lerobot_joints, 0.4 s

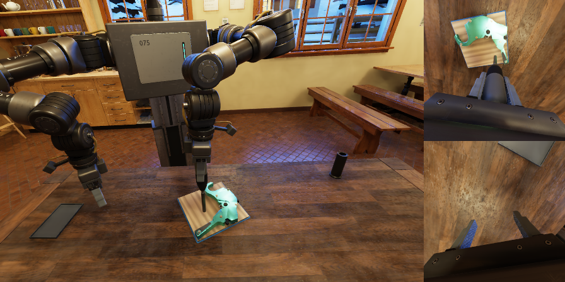R joints 83 47 -107 125 -74 -17 61, 390 -299 144, 0 0 -100, -97 -26 0, 80. L joints 95 4 -107 91 -68 6 72, 504 12 218, -1 -10 -100, 97 -26 1, 35. Torso joints 814. Base. Camera 938 -85 572, -83 26 -49, 33 94 -5
{"right_j1.pos": 83.2, "right_j2.pos": 46.9, "right_j3.pos": -107.5, "right_j4.pos": 124.9, "right_j5.pos": -73.9, "right_j6.pos": -16.8, "right_j7.pos": 61.4, "right_grip.pos": 73, "left_j1.pos": 95.1, "left_j2.pos": 4.5, "left_j3.pos": -106.6, "left_j4.pos": 91.0, "left_j5.pos": -68.5, "left_j6.pos": 5.8, "left_j7.pos": 72.1, "left_grip.pos": 32, "t1.pos": 814.3, "forward.pos": 0.0, "left.pos": 0.0, "turn_left.pos": 0.0}

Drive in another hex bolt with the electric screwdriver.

{"right_j1.pos": 83.6, "right_j2.pos": 47.0, "right_j3.pos": -107.4, "right_j4.pos": 125.3, "right_j5.pos": -74.2, "right_j6.pos": -16.4, "right_j7.pos": 61.7, "right_grip.pos": 73, "left_j1.pos": 95.1, "left_j2.pos": 13.3, "left_j3.pos": -105.3, "left_j4.pos": 111.0, "left_j5.pos": -69.7, "left_j6.pos": 0.2, "left_j7.pos": 82.0, "left_grip.pos": 0, "t1.pos": 810.1, "forward.pos": 0.2, "left.pos": 0.0, "turn_left.pos": 0.0}
